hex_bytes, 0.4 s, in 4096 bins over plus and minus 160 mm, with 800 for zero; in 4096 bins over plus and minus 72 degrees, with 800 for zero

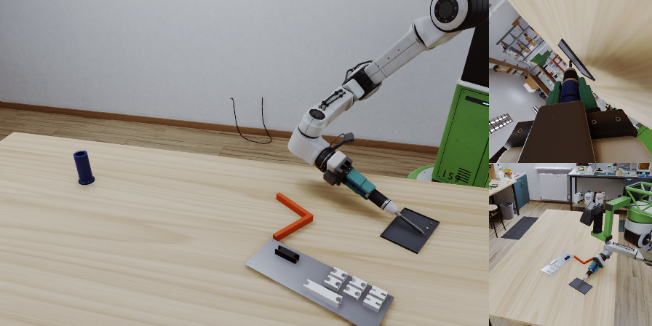R 323 657 913, 70 31 -64, 13 83 54, 33. Base. Camera 721, 0 53 85, 100 0 0

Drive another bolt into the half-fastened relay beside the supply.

8577A07D8800800800D78800800800
